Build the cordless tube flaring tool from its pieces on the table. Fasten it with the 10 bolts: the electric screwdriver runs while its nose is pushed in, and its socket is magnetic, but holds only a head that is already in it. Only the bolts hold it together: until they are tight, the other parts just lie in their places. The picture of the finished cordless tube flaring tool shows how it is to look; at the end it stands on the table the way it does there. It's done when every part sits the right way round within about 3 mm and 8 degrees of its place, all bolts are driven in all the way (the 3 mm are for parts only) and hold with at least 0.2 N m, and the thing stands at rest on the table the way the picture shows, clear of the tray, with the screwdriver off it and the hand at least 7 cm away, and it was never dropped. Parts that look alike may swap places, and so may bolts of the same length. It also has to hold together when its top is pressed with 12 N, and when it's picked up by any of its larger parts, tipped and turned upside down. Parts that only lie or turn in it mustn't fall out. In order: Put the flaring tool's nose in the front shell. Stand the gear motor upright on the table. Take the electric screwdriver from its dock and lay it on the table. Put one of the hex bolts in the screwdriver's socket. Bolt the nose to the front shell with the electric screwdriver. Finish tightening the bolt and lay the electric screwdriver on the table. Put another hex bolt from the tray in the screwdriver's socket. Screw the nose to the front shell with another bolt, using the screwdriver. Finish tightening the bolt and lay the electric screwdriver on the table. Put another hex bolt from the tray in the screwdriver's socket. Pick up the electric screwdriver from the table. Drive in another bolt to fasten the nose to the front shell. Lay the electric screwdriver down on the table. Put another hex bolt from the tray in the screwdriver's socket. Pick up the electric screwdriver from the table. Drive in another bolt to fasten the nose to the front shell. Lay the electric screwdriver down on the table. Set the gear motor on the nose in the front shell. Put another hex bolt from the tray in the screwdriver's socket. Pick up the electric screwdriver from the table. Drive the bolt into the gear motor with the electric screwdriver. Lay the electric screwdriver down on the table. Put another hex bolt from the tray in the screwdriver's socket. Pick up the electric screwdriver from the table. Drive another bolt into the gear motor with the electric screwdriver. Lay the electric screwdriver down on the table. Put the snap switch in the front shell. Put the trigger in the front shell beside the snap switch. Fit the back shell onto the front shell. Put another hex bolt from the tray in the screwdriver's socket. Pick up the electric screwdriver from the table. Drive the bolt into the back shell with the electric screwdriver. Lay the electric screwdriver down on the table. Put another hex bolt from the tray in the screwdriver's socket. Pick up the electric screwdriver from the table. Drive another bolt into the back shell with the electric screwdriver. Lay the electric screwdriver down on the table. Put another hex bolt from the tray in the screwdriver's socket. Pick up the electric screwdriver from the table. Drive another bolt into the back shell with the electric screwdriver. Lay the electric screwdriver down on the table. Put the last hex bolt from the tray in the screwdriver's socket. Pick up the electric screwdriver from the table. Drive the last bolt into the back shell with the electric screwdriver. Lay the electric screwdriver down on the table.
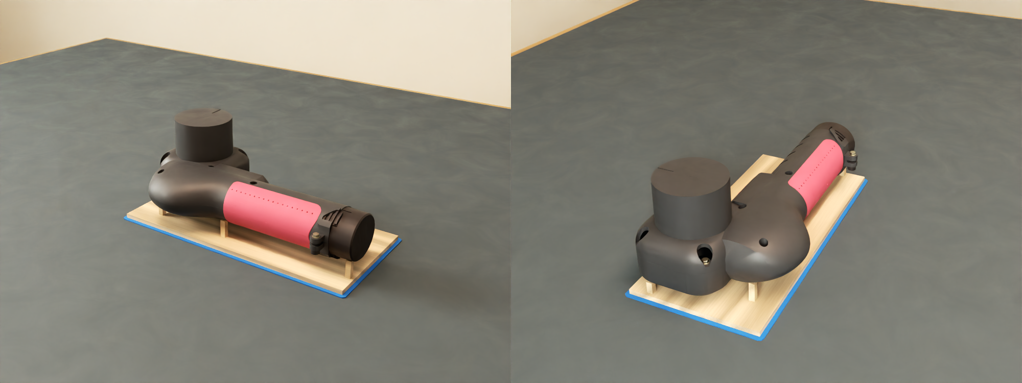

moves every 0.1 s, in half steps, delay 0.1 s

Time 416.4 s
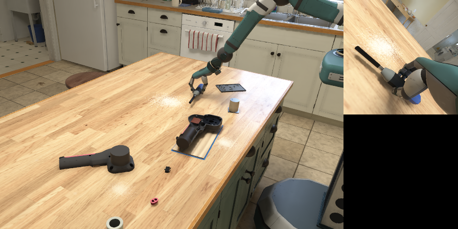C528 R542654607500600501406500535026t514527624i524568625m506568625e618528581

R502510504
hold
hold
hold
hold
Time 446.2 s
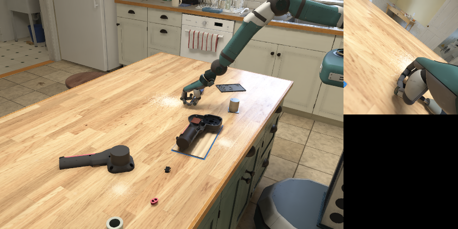C528 R529659573498599484407504537000t518539606i519551608m507545563e611537566

R500500502496502478500
R500500502496502478500
R500502502496500478500
R500502500496502478500
R500502500496502478500
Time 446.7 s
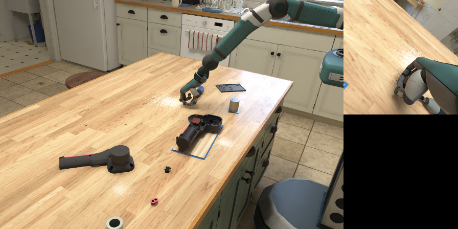C528 R529659573517596480410524538000t518539607i519551608m507545563e610541566

R500502502496502478500
R498502502496502478500
R498502504496502478500
R500502504498500482500
hold
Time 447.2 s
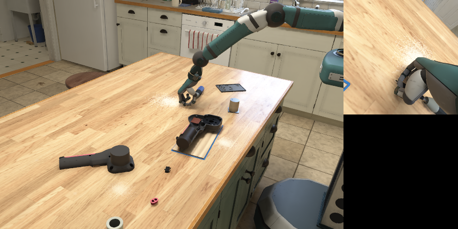C528 R530659573536590476418543538000t518539607i519550607m507545563e609551566

Rt500504498
hold
R500500500t500505498
hold
hold
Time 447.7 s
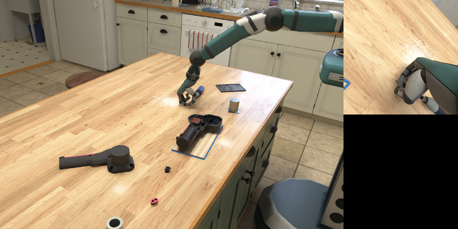C528 R530659573538589476419545537000t518540606i519550607m507545563e609552566

R500500500501500506500
R500498500503500516500
R500498500504500522500
R502498500504500526500
R502498500504498526500
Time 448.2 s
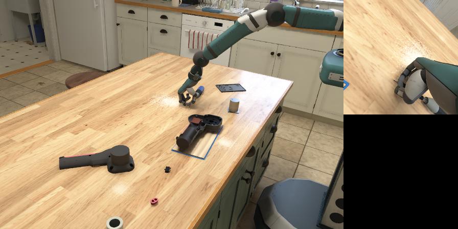C528 R530659573527594478414534538000t518540606i519550607m507545563e610544566

R502498500506498525500
R502500502506498525500
R502502500506498525500
R502500500506498527500
R504500500506498527500
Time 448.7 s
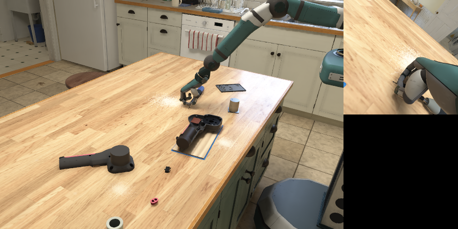C528 R529659573506598482408512537000t518540606i519550607m507545563e611537566

R504500500506498525500
R502500500504498524500
R502498500504498524500
R502498500506498525500
R502500500506498525500
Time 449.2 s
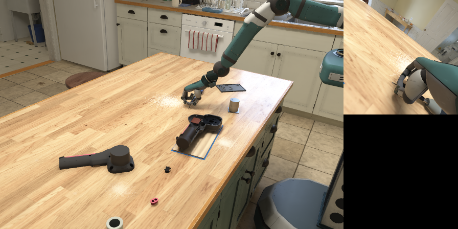C528 R529659574486598487407491536000t518540606i519550607m507545563e611536566

R504504500506498525500
R502504500508498527500
R502504500508498527500
R502506500508498525500
R502504500506498525500
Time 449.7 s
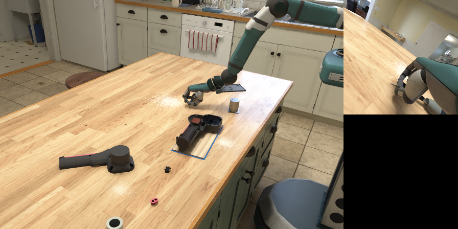C528 R529658574462592493412466532000t518540606i519550607m507545563e610540566

R504502498504498518500
hold
R500502500500500502500
R498504500
hold
